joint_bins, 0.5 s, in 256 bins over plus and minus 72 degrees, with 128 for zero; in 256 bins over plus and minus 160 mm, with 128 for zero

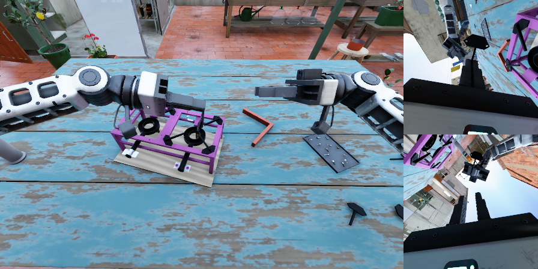R joints 33 55 -32 101 146 -63 -46, 424 -136 244, 0 100 -2, -86 1 51, 20. L joints 69 52 -79 114 138 -32 -4, 400 4 224, 2 -97 -24, 47 23 -86, 2. Torso joints 352. Base. Head 0 50. Camera 117 0 460, 64 0 -77, 0 -100 0

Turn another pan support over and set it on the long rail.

127 128 129 128 128 128 127 47 108 94 152 108 121 130 78 0 128 128 128 128 128 128
